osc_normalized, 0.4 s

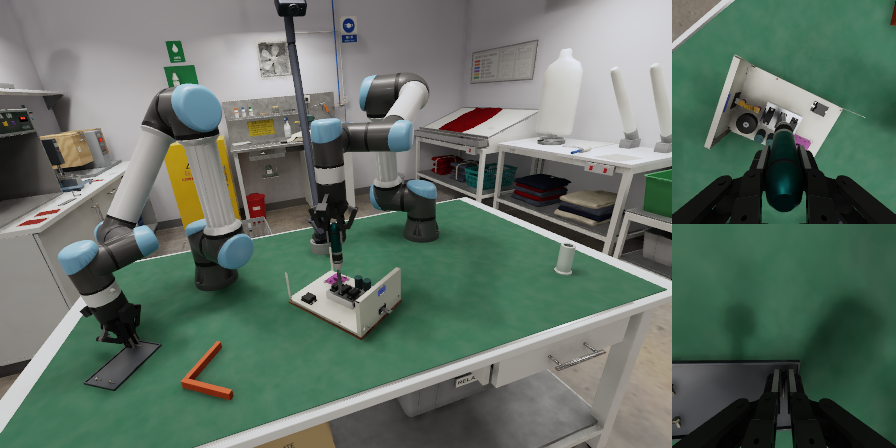R 336 -630 789, -11 6 -99, -86 49 12, 7. L 395 -47 1002, 0 -1 -100, -54 -84 0, 30. Camera 1167 -251 1360, -89 24 -38, 29 95 -8

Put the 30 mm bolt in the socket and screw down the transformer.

[-0.001, 0.001, 0.005, 0.000, 0.000, 0.000, 0.83, 0.005, 0.005, -0.016, 0.000, 0.000, 0.000, 0.53]
